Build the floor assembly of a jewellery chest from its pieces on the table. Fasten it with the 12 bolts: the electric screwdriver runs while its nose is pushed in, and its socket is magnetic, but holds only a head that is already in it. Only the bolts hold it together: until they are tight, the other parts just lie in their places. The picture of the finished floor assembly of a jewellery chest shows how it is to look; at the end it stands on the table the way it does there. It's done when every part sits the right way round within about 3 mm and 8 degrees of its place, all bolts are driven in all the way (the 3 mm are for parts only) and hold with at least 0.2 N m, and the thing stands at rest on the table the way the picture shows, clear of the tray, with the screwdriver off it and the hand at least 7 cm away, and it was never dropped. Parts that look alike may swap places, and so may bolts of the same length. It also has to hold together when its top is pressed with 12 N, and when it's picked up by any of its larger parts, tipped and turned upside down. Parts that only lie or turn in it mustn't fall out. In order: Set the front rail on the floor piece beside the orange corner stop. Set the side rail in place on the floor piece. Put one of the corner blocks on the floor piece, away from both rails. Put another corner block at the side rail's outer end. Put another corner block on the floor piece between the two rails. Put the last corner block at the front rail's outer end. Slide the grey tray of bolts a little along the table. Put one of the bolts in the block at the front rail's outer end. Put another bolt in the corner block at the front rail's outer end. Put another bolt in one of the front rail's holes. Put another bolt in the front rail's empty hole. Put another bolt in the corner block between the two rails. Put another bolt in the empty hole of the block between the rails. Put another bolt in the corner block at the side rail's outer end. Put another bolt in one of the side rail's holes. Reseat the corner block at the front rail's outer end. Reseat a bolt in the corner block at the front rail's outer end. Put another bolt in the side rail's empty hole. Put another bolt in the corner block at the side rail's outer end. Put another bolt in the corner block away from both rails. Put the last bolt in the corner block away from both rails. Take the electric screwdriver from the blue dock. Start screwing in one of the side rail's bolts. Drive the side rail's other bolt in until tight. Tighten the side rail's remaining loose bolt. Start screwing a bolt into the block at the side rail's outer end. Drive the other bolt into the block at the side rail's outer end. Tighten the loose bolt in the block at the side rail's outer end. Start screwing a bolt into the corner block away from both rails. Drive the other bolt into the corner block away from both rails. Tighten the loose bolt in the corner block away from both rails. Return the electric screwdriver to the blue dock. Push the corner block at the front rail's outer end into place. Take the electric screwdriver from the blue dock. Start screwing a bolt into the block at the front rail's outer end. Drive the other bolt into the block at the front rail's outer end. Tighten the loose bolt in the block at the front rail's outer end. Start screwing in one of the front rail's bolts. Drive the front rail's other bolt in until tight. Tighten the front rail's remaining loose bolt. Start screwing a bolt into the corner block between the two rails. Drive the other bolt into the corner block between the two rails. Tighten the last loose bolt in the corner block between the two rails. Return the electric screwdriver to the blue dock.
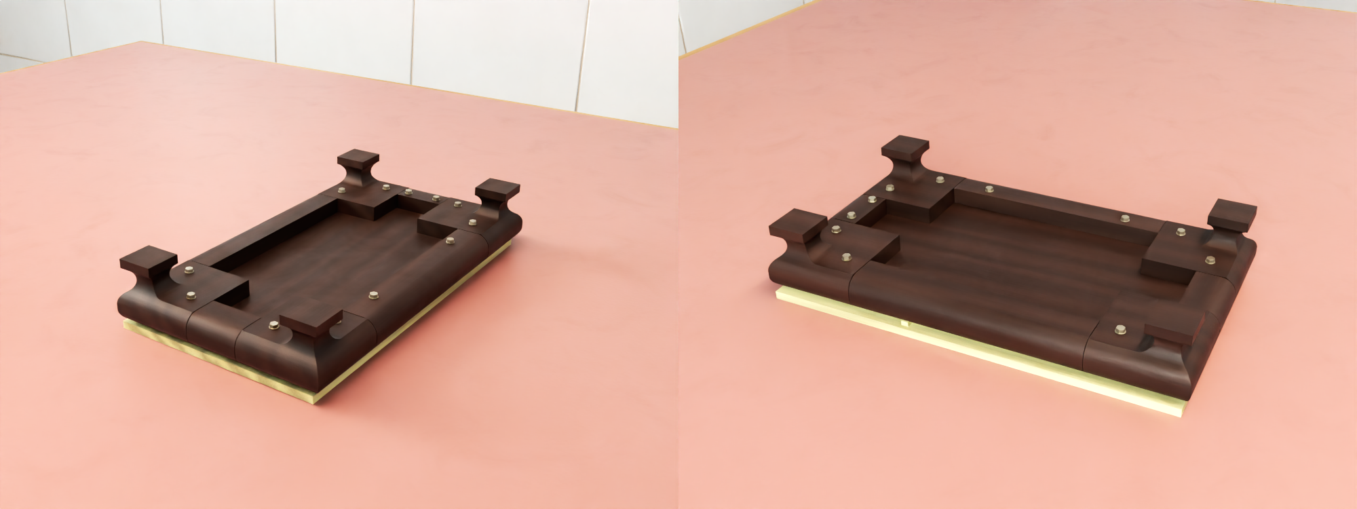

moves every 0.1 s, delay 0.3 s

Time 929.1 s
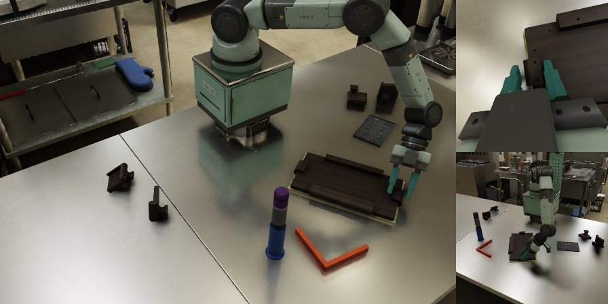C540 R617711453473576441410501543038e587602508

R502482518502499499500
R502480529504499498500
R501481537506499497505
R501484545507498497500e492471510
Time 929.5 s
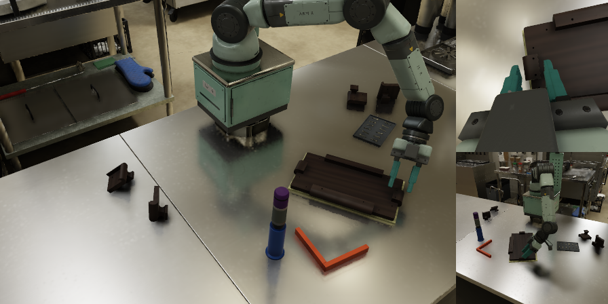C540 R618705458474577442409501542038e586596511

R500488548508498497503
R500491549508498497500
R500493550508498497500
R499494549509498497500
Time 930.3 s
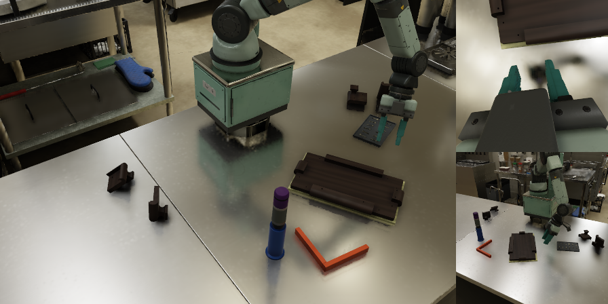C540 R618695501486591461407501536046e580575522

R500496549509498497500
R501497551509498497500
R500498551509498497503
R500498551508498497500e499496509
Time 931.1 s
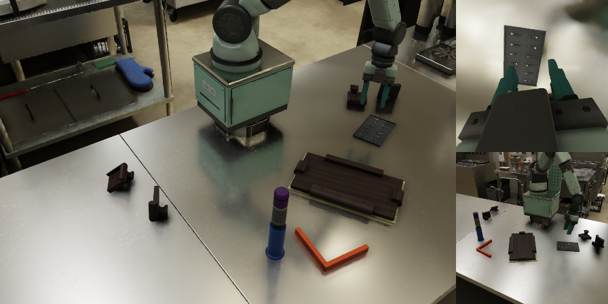C540 R617692543496598483405501531051e577568532

R500501552509498497504
R500502551509498498500
R499504546508498498500e506507510
R499505540507498498500e506506513
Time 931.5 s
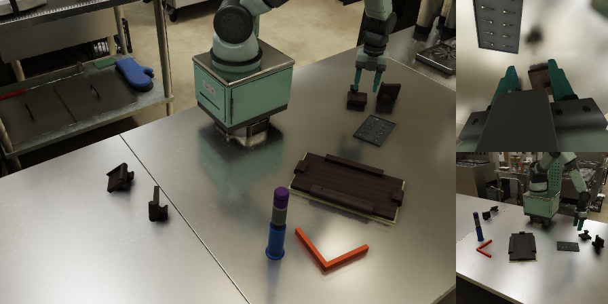C540 R616693569500600498404500527051e579568539

R500505530506499498500e504503516
R501504520504499499500
R501504510
R500502503501500500503
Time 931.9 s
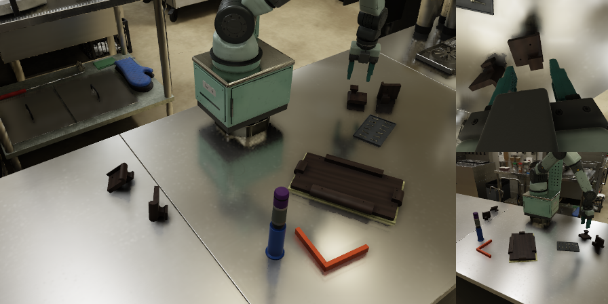C540 R616695584502600507403500524055e581570545

hold
hold
R500500500500500500494
hold
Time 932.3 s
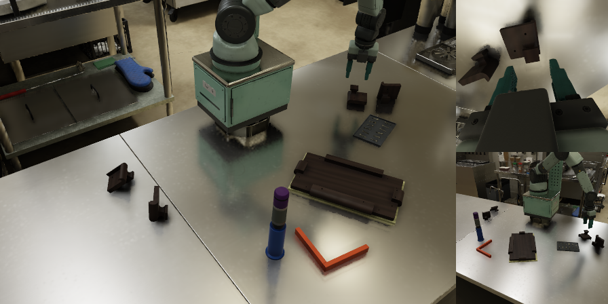C540 R616695586502600509403500524058e581571546

hold
hold
hold
hold
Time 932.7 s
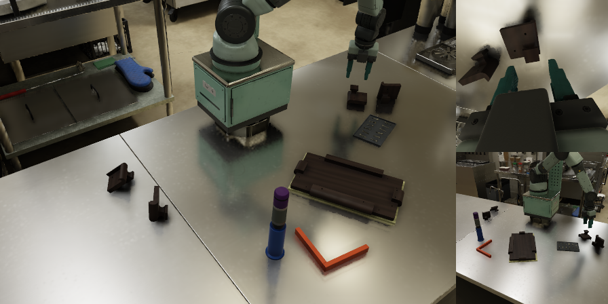C540 R616695586502600509403500524052e581571546

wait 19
R500501500
R500503500
R500506499
R500509499e503504509
R500513500499499500496
R500515500
R501516500500500500490
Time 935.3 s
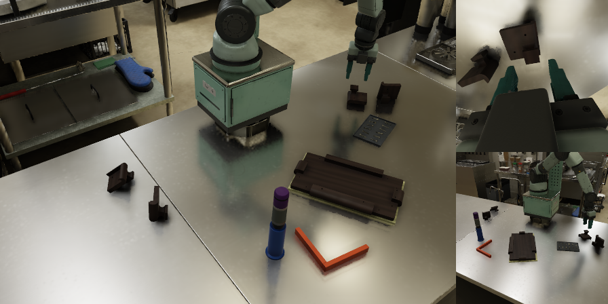C540 R616697586502600509403500524052e582572548

R501515500
R500513500500500500496
R500511500
R500508500
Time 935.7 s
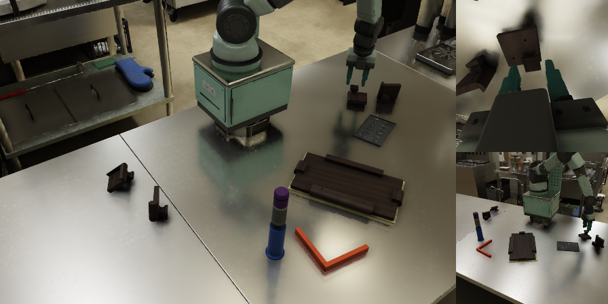C540 R616705586502600508403500524042e585576551

hold
R500502500
R500501500500500500462
hold
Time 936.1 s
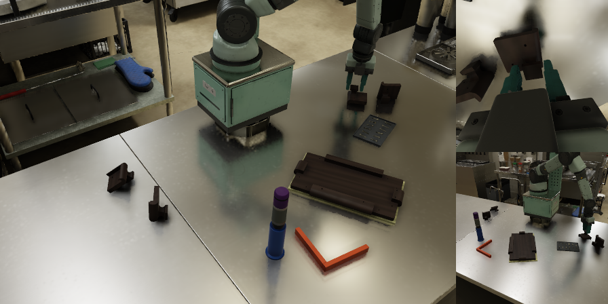C540 R616708586502600508403500523038e586579552

hold
hold
hold
hold
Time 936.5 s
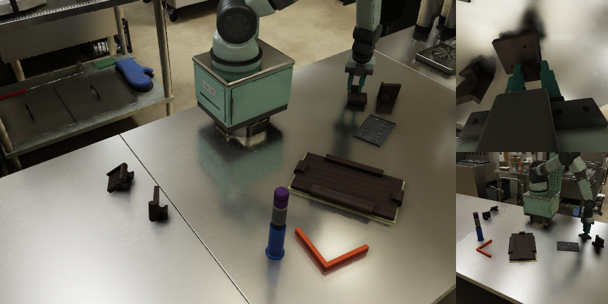C540 R616708586502600508403500523027e586579552

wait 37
R500498500
R500495500
R500490498
R499483494
R499477488500501500500
R498473479
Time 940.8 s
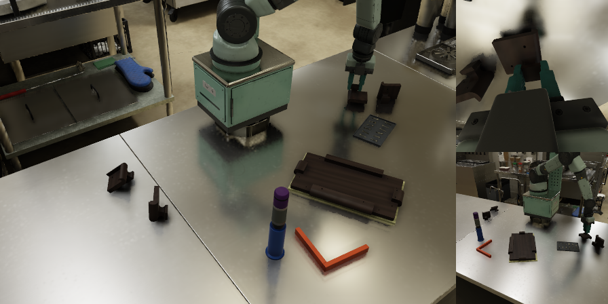C540 R616705585502600508403500523027e585577551

R497473469500501500500
R495477461500502500500
R492483457500503500500
R490487455
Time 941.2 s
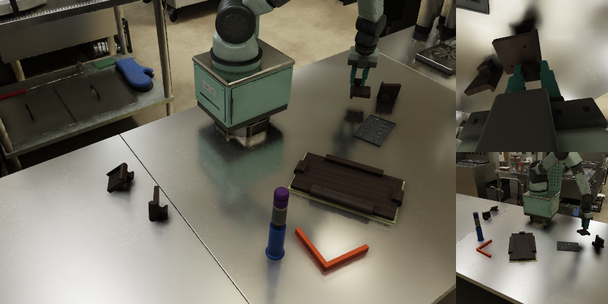C540 R615695576503600508403501525027e579568543

R488489455500502501500e482489467
R485492456500503501500
R482493454500503500500
R480496456500502500500
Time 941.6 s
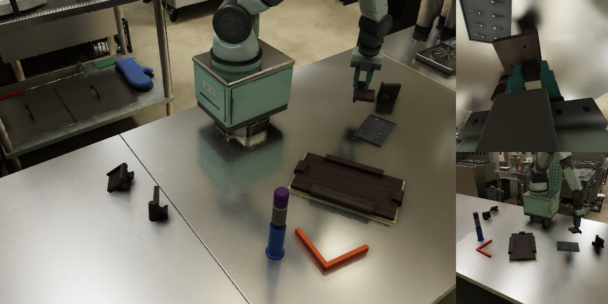C540 R611688554503600508404500529027e572562529

R478497457499503501500e479493473
R475498458499503501500
R473499459500503500500
R470501461500503500500
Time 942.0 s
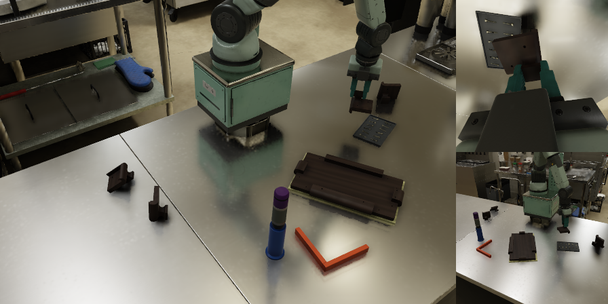C540 R603687537503600508405500532027e563558516

R467503464500503500500
R465504465500503500500
R465506469500503501500
R463510471500503501500
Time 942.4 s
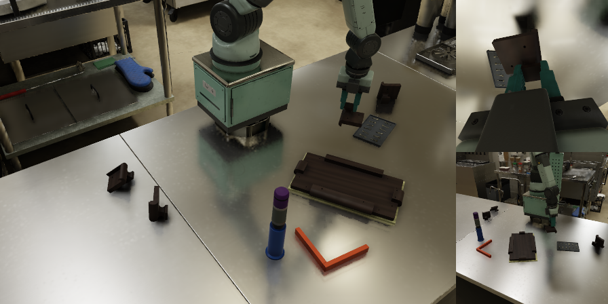C540 R590687520503600508407500536027e553555507

R462514474500503500500
R463519479500503500500
R469521484499502500500
R477522489499502500500
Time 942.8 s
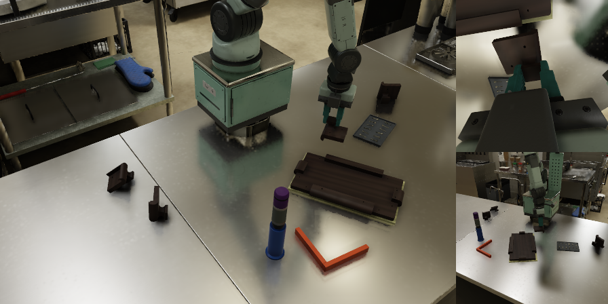C540 R572693505503600508409500541027e546556500

R484520494
R491514496
R497507498
R499503499
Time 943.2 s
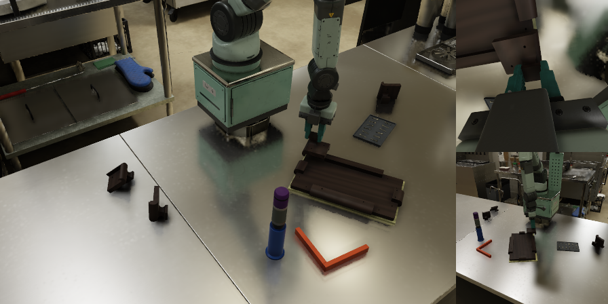C540 R563702501504600507410500543027e552561497

hold
hold
hold
hold
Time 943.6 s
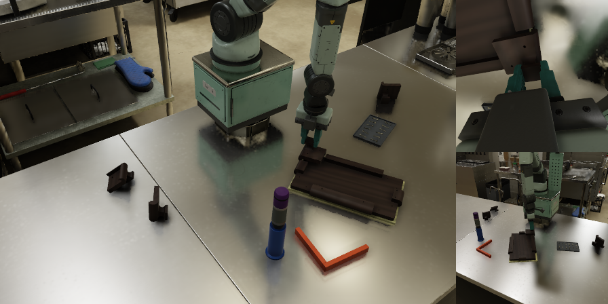C540 R562703501503600507410500543027e554563497

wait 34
R500501500
R500504500
R501506499
R501508499
R500506498
R501504498
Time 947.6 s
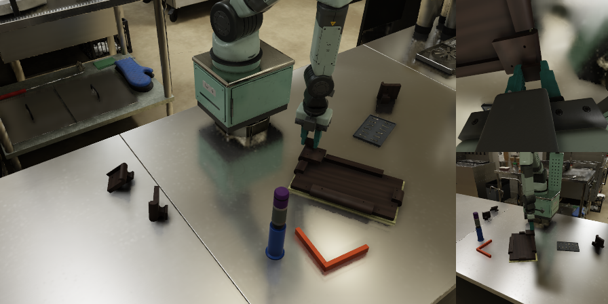C540 R563705500503600507410500543027e555564497

R501502498
R501501497
hold
R501500498
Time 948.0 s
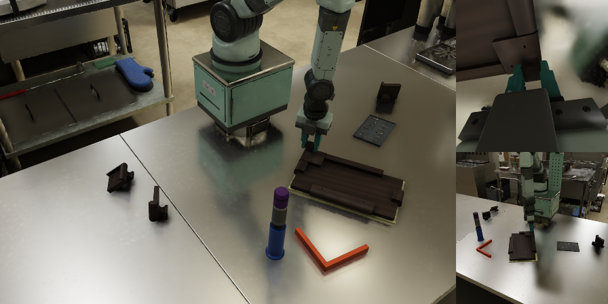C540 R563707500503600507410500543027e557566496

R501500498
hold
hold
hold
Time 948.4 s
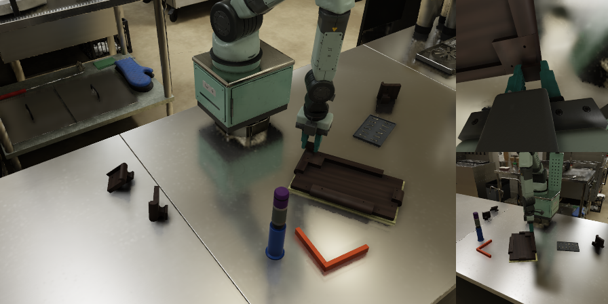C540 R563707499503600507410500543027e556566495

hold
hold
hold
R501500498500500500514
R501500498500500500511
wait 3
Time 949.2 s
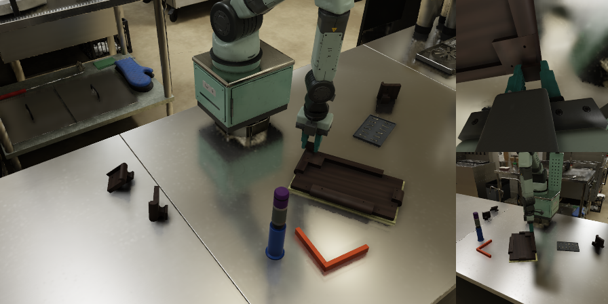C540 R563706499503600508410500543040e555566495

hold
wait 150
R500497500
R500493500
R502488501501500499500
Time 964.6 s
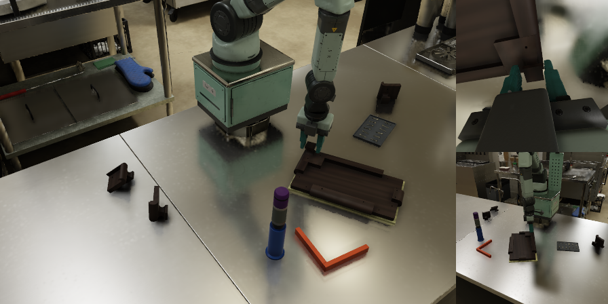C540 R563706499503600508410500543038e555566495

R505483503
R513481510503498499500e473489492
R521482518506496497505
R529487524508496496500
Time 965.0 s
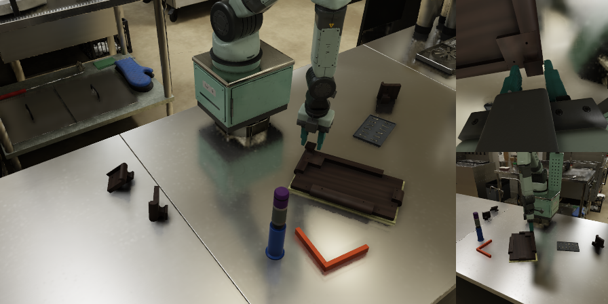C540 R564701500504600508410500543038e550562494

R537492531510495496500
R540496535511494496500
R540498536511494495500
R541500536511494495500e509529481
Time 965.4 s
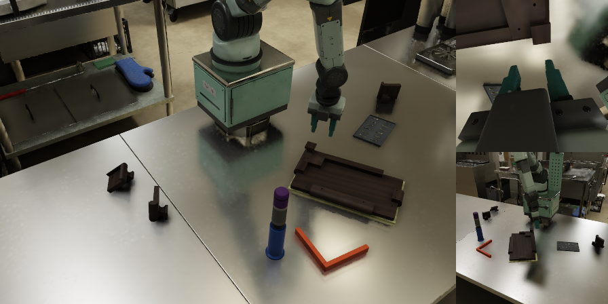C540 R576696510507598520407499537043e542563488

R541501535511494496504
R540501534511494496500
R539502535512494497503
R540503535512494497500
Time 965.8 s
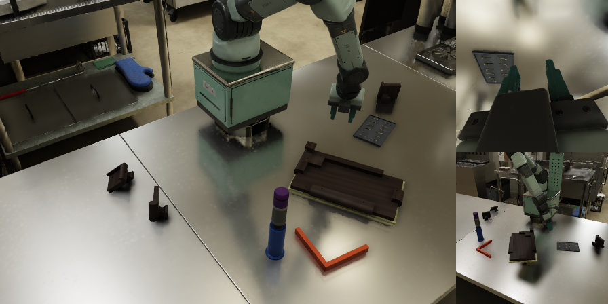C540 R596695528510592538404500527047e546575480

R539503534511494497500e520543492
R538503534511494497500
R539505534511495497500
R539506533511495498500
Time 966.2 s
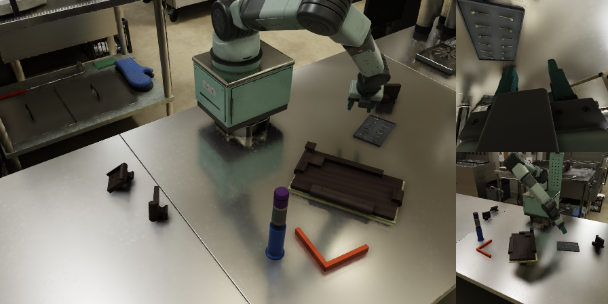C540 R613696544509583555402499518050e555592476

R539507534511495498505e525550509
R538510533511495498500
R537512531510495498500
R531513526509495499497
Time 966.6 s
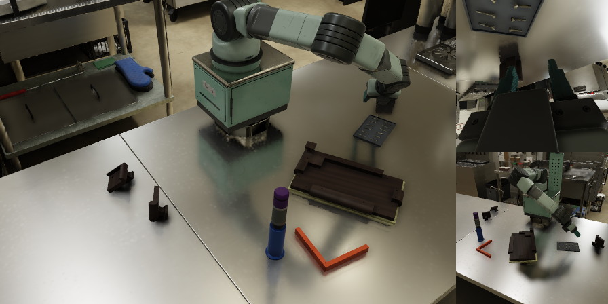C540 R628698557507574567401499511053e566613479

R524513521507497499500
R516511514505498499500
R509507508
R504504503
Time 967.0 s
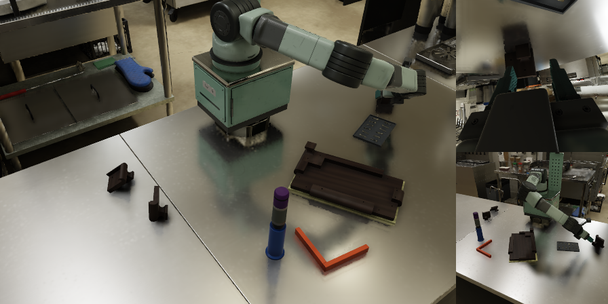C540 R642705570502564577400500503052e576631488

hold
hold
hold
hold
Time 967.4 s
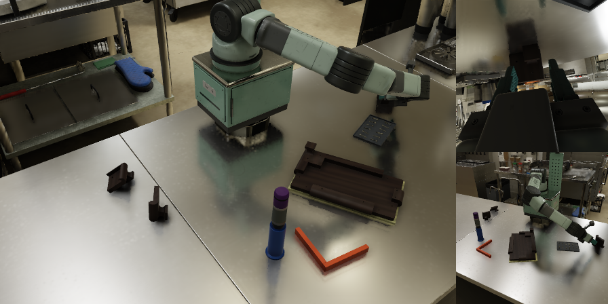C540 R644706571502563578400500502052e578634491

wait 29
R500501501
R500503503
R500506505500500500503
R500510507
R501513510500500500492
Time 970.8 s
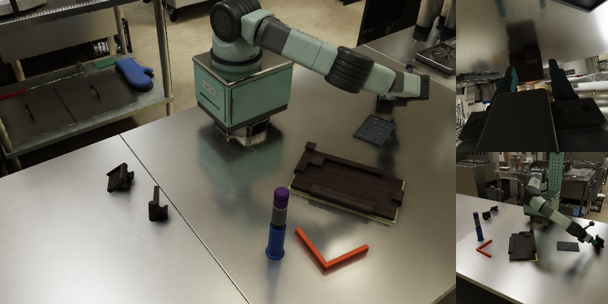C540 R644707572502563578400500502052e578634491

R501513511e503513507
R500513511500500500483
R500511509
R500507506
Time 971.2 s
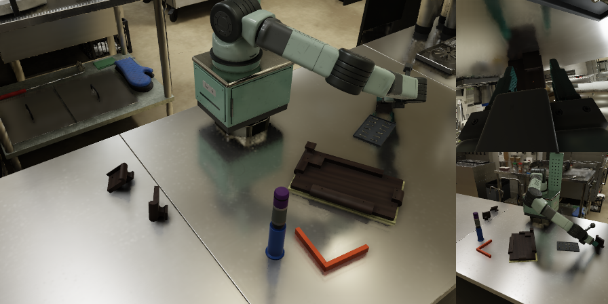C540 R644712575502563578400500502052e579638494

R500504504
R501502502
hold
hold
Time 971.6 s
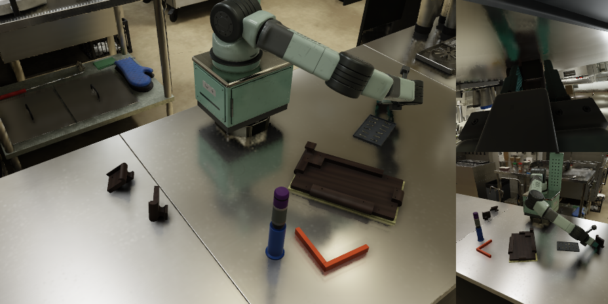C540 R644715579502563578400500502038e580641496

R500500500500500500461
hold
hold
hold
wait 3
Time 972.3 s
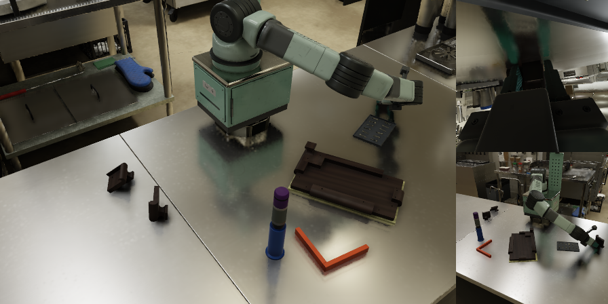C540 R644715579502563578400500502029e580641496

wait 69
R500499500
R500497500
R500493500
R499486497499497500500
R498479493497494499500
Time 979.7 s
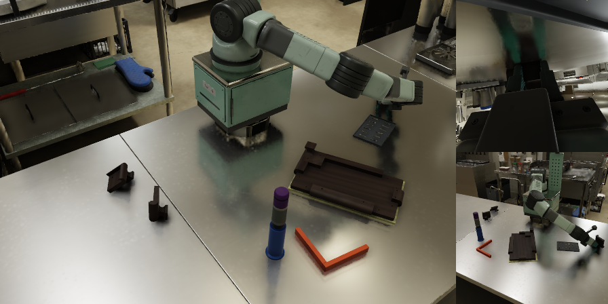C540 R644715579502563578400500502027e580641496

R498475486493489499500
R497474478490484499500
R495477473488480498500
R494482469486477497500e507475510
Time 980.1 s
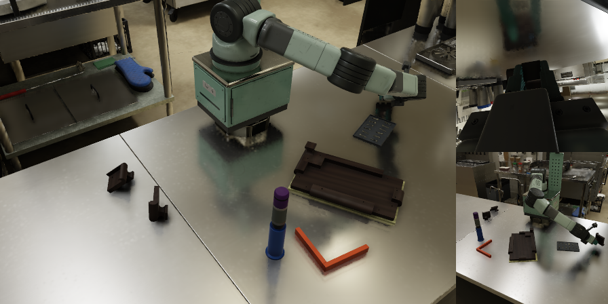C540 R643707575496567574400501493027e582632496

R494486467486476496500
R494489466486476495500
R494491466486476493500
R494493466487475492500
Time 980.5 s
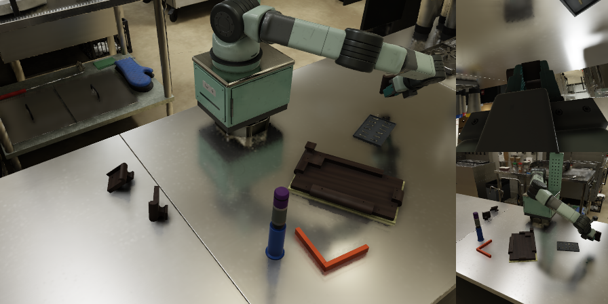C540 R641699564480579558406502466027e584621499

R494495466488475491500
R493495466489475490500e493480494
R494495467490476488500
R494495468491476488500
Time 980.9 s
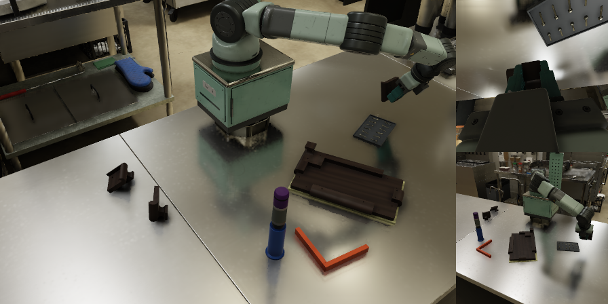C540 R639696550473591533425502434027e584611501

R494496467492476487500e483480483
R494497467494477487500
R494497466495476486500
R494498468496476486500
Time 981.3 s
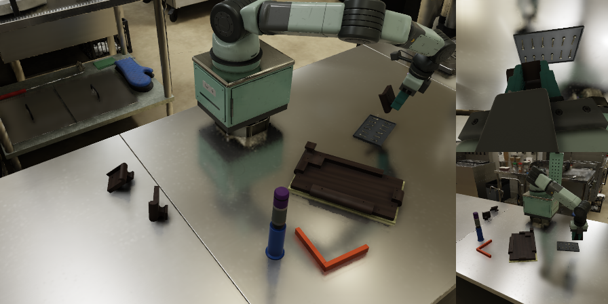C540 R637693535483598511454502411027e579602495

R493499467498476485500e468491472
R493499467499477485500
R494499467501477486500
R494499467502477486500
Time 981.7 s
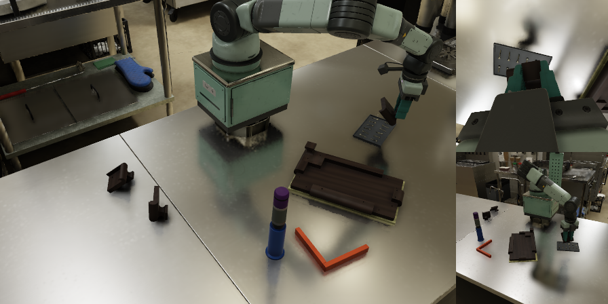C540 R634693520503600501490501401027e567596484

R494501467503477486500e456517467
R495502467505476486500
R495503466506476486500
R494503466507476486500
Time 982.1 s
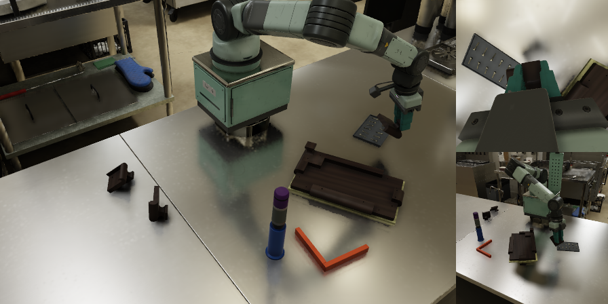C540 R631692504525596509530501405027e550598470

R494505467508476487500
R495506467509476488500e471560489
R495509468510476490500
R495512469510477491500
